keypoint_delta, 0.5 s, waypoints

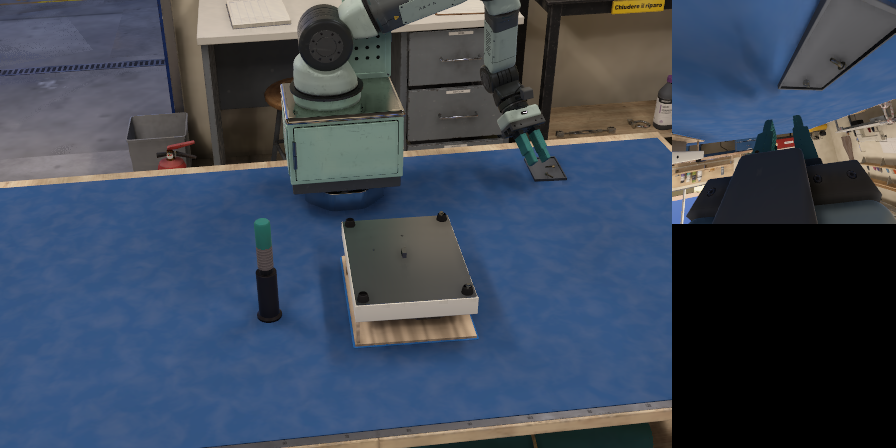R 447 958 1852, 35 67 -66, 88 0 47, 27. Camera 1024, -1 52 85, 100 3 0

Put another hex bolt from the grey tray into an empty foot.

R490540533564462498550462518
